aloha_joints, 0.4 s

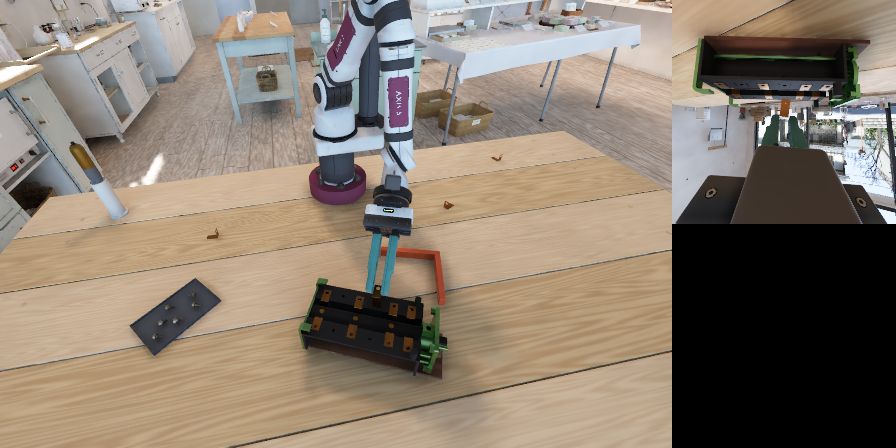R joints -16 37 133 -152 62 -21, 467 -13 124, 79 -37 -48, 45 89 6, 13. Camera 762 -117 539, -74 10 -66, 17 98 -4
[-0.273, 0.644, 2.315, -2.650, 1.087, -0.372, 0.16]

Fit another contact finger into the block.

[-0.276, 0.688, 2.309, -2.682, 1.142, -0.420, 0.11]
